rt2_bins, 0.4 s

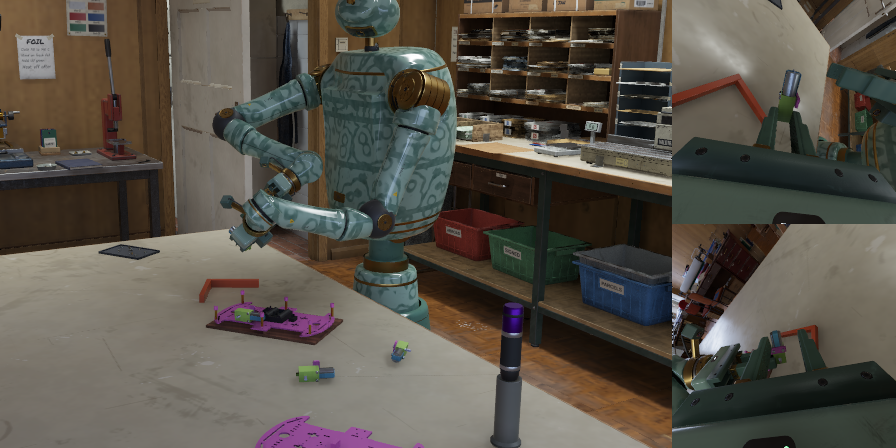R 408 -12 184, 87 9 -49, -19 -86 -48, 38. L 438 64 128, -16 -82 -56, -86 -16 48, 18. Base. Camera 1173 1871 626, -46 -86 -23, -88 47 1

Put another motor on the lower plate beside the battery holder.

0 128 128 128 128 128 128 167 135 192 120 180 124 140 254 128 128 128
